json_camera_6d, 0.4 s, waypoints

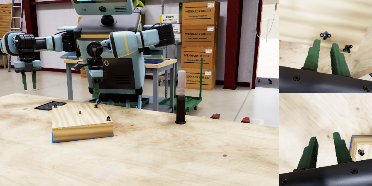R -516 -30 1320, 0 97 23, 87 -12 48, 29. L -196 11 1271, -1 98 22, -28 -21 94, 21. Base. Camera 1168, -1 -97 -22
{"right": {"position": [-0.516, -0.030, 1.320], "rotation": [-0.495, -0.195, 0.847, 0.869, -0.116, 0.482], "gripper": 0.029}, "left": {"position": [-0.196, 0.011, 1.271], "rotation": [-0.960, 0.049, -0.275, -0.279, -0.215, 0.936], "gripper": 0.021}, "base": [0.000, 0.000, 0.000]}

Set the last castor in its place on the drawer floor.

{"right": {"position": [-0.516, -0.031, 1.320], "rotation": [-0.495, -0.194, 0.847, 0.869, -0.115, 0.482], "gripper": 0.029}, "left": {"position": [-0.200, 0.049, 1.279], "rotation": [-0.970, 0.065, -0.235, -0.243, -0.213, 0.946], "gripper": 0.021}, "base": [0.000, 0.000, 0.000]}
